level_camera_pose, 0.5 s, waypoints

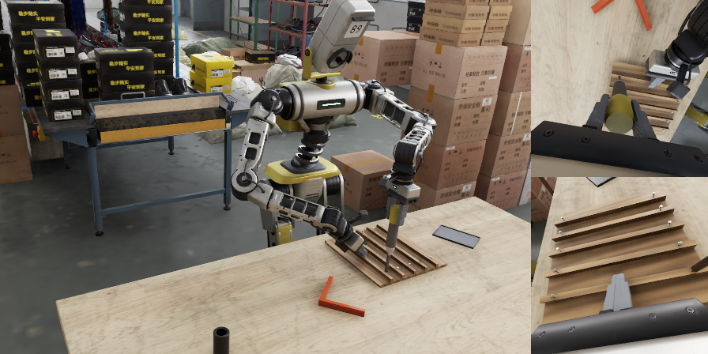R 360 861 1419, 61 72 34, 49 -1 -87, 0. L 417 680 1318, 0 100 0, -45 0 89, 36. Base. Camera 897, 2 39 92, 100 -5 0
R590715605561572534549499413000 L604670579500600500455500589036 B500500500

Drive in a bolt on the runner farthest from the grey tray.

R590716605561572534549500413000 L604672579500600500455499589000
